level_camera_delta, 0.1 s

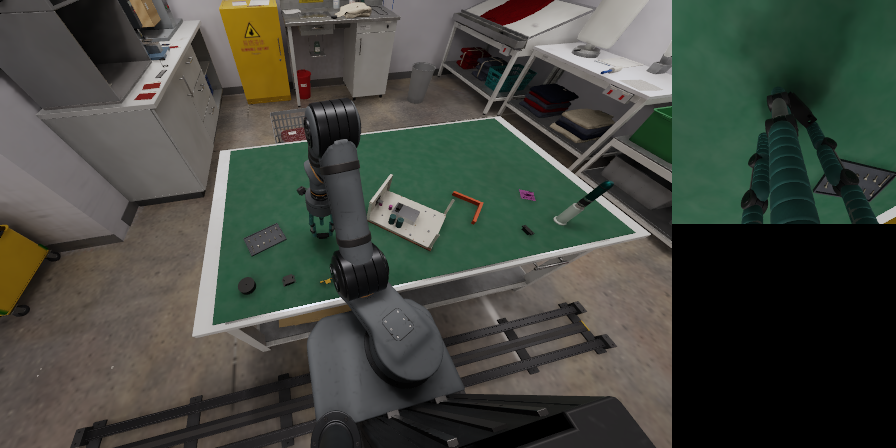R -53 715 507, -2 100 0, 11 0 -99, 55. Base. Camera 766, 0 80 60, 100 0 0

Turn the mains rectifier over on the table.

R504499497503469511493
